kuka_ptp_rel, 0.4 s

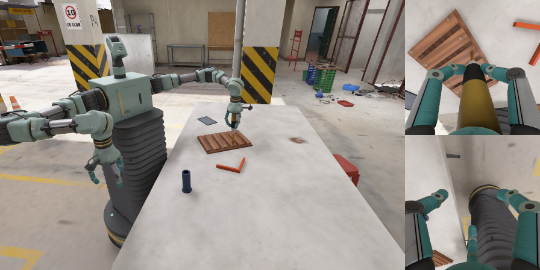R joints 102 66 -98 118 -120 111 19, 410 -340 169, -1 0 -100, -100 7 1, 96, tips 0 -56 147, 48 28 147, -49 28 147. L joints 103 59 -105 89 -115 101 -39, 519 403 154, 5 -1 -100, 80 -60 5, 30, tips 0 24 145, 17 -12 146, -20 -12 146. Torso joints 300. Base. Camera 1095 -630 702, -55 69 -47, 78 62 0

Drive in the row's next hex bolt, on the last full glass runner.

R: PTP_REL {A1 0.07, A2 0.26, A3 0.04, A4 0.33, A5 -0.02, A6 0.01, A7 0.08}
R: GRIP(96.0)
L: PTP_REL {A1 -2.64, A2 4.52, A3 3.70, A4 -8.44, A5 10.81, A6 -1.77, A7 -12.41}
L: GRIP(15.3)
